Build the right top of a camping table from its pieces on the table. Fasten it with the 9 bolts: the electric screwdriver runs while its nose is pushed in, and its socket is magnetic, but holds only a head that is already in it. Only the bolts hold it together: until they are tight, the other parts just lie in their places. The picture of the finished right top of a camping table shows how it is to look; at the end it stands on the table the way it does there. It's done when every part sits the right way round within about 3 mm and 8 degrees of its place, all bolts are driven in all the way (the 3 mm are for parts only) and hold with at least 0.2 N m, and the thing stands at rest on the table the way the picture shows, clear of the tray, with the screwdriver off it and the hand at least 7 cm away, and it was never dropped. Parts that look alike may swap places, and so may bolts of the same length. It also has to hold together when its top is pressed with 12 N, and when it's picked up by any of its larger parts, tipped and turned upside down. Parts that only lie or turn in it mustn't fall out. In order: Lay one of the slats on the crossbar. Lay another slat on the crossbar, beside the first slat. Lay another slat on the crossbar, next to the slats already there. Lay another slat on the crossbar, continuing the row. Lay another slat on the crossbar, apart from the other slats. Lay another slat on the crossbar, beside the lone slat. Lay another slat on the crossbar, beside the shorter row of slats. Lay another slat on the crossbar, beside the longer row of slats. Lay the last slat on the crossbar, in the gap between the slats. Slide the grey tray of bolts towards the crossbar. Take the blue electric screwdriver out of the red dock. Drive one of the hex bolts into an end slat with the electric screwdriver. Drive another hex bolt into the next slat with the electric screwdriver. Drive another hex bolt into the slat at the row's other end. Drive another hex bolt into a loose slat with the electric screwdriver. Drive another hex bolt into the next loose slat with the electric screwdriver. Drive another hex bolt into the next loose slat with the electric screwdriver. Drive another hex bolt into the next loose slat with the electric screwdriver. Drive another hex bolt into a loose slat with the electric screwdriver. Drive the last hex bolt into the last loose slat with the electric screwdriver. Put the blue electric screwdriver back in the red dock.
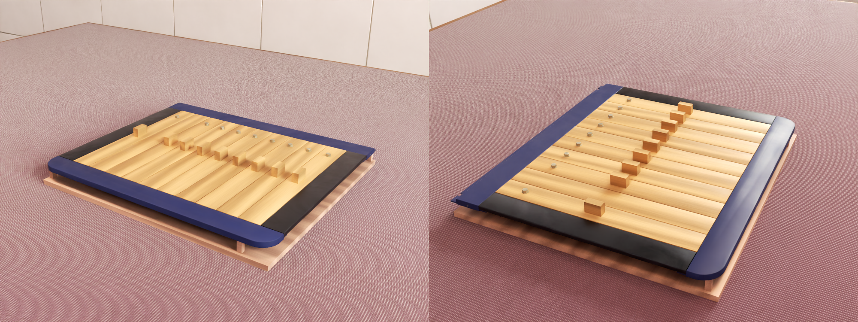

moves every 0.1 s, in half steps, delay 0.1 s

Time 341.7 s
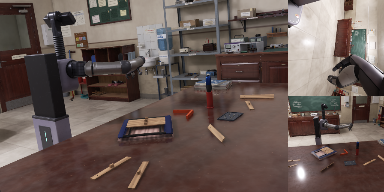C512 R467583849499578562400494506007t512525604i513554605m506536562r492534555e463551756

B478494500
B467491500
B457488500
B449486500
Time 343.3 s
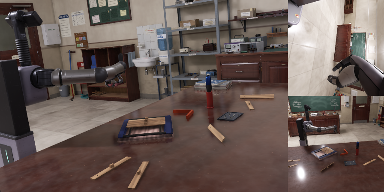C512 R435583776499578563400494506007t512525604i513554605m506536562r492534555e431551684

hold
hold
hold
hold
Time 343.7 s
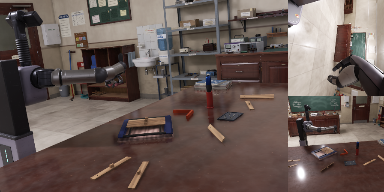C512 R435583776499578562400494506007t512525604i513554605m506536562r492534555e431551683

hold
hold
hold
hold
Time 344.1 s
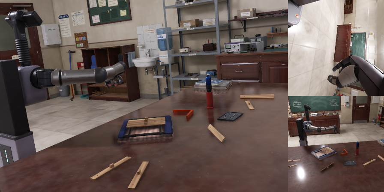C512 R435583776499578562400494506007t512525604i513554605m506536562r492534555e431551683

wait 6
E499500
E487500
E464499
E434498
E404497
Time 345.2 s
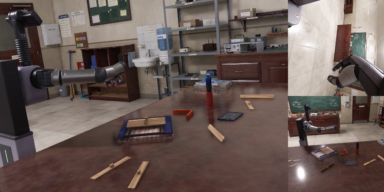C512 R435583776499578562400494506007t512525604i513554605m506536562r492534555e431551683

E378497
E357496
E343496
E337496
